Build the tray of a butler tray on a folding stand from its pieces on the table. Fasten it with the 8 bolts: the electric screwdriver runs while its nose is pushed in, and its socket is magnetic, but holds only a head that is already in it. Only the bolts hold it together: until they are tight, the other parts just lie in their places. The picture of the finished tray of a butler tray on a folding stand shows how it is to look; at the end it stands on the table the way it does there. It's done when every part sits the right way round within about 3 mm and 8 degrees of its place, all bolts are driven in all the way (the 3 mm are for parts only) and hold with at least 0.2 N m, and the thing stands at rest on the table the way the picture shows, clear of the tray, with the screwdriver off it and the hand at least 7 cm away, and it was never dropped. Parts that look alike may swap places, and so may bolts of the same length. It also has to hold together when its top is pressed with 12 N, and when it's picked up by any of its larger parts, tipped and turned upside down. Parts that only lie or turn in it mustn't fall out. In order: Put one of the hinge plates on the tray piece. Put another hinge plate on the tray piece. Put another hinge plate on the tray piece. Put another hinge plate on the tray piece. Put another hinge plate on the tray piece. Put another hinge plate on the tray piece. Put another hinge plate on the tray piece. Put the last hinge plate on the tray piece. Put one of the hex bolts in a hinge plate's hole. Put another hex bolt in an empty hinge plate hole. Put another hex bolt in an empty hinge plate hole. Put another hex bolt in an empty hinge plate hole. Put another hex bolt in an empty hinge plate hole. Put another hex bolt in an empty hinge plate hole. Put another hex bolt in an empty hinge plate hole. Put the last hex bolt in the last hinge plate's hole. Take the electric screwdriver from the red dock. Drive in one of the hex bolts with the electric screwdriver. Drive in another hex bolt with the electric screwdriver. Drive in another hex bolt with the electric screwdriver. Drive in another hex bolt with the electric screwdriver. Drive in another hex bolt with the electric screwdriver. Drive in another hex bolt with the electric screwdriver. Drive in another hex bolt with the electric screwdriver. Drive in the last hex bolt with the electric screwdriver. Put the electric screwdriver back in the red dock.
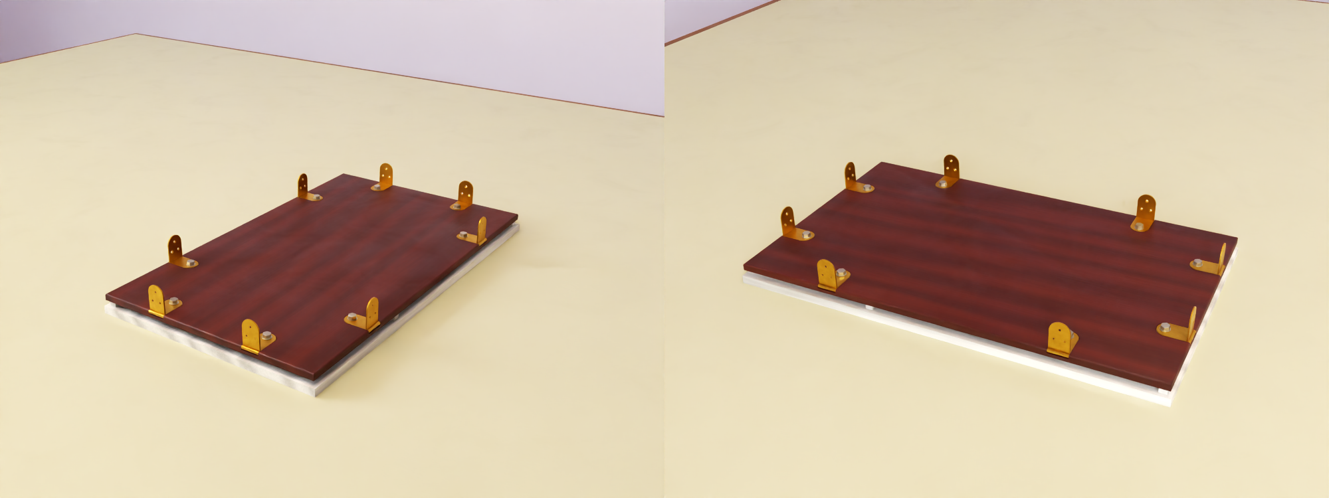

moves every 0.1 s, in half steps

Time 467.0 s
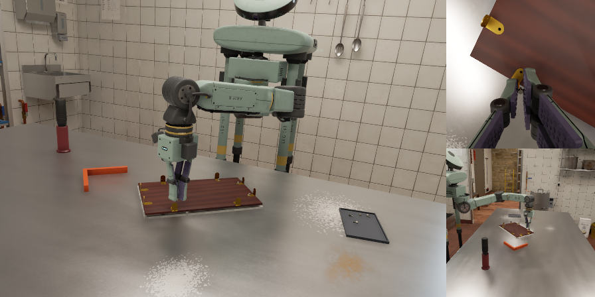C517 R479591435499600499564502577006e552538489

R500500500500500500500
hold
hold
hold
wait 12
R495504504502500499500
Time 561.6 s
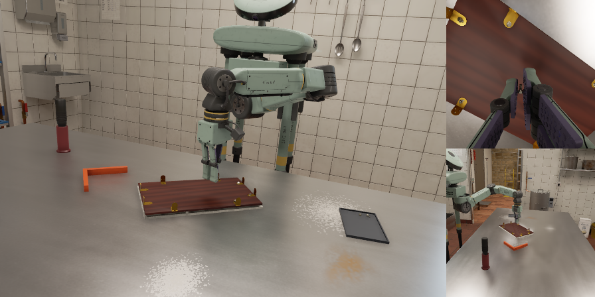C517 R498585457501600500437501422006e577523504

R390498514499516503500
R393498511500514500500
R393500511500514500500
R395502510500516500500
R393504511499516503500
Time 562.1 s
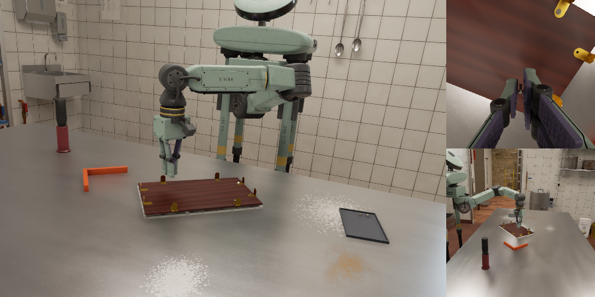C517 R469585460501600501427501432006e556523494

R393504515499516503500
R393504520498514501500
R391504520498514501500
R387504518498516501500
R390504514501516502500
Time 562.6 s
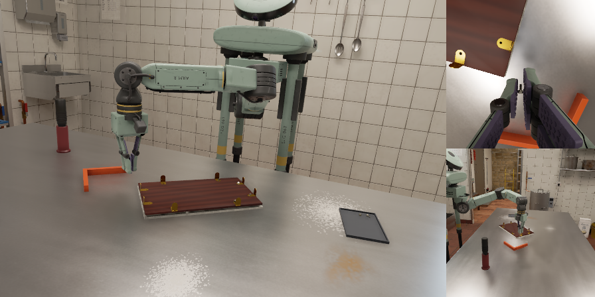C517 R440586465501600500418501443006e530526490

R393504511501514502500
R401508509498514501500
R414512508498514501500
R426518507499512503500
R435522503499510503500
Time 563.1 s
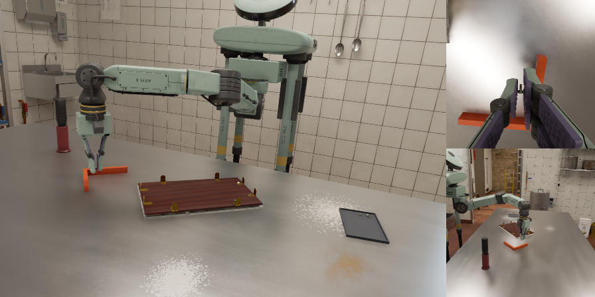C517 R417589467500600501412501453006e505531492

R447524504498508501500
R459524507498506501500
R478514505498504501500
hold
hold
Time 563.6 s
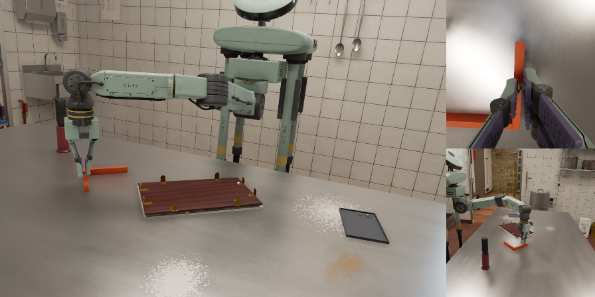C517 R410593468500600500410500457006e496534495

hold
R500500500
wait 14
R502506495
R505514491
R505516491
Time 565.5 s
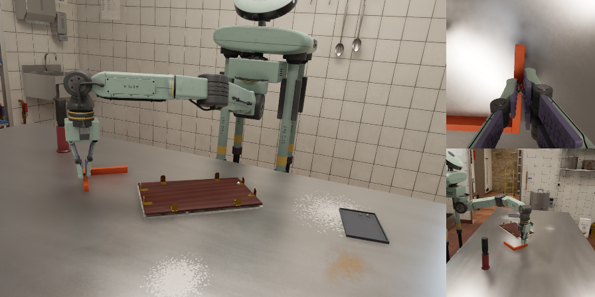C517 R410594467500600500410500456006e497535494

R504510494
R500506496
R501504497
hold
R500502500
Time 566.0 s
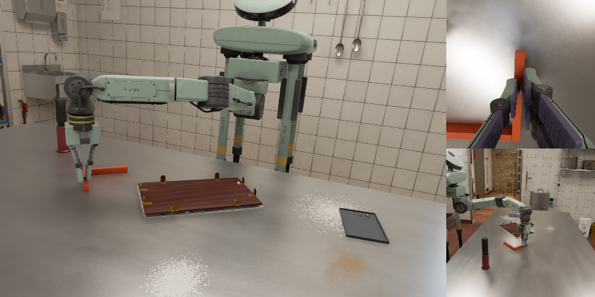C517 R411596466500600500410500456006e497536494

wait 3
R500502500500500500505
R500502500500500500504
R500502500500500500505
R501496502
R501490502
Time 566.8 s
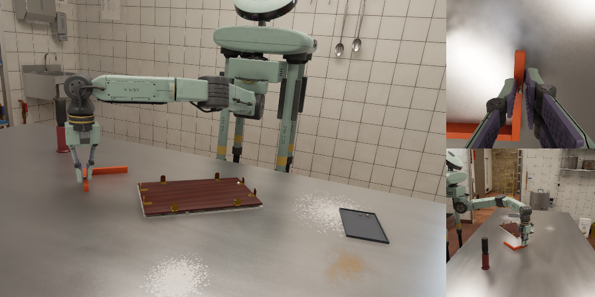C517 R411596466500600500410500456012e497536494

R499486503492500497500
R499490503481500491500
R497496503472500486500
R497498503467500484500
R496498506466500482500
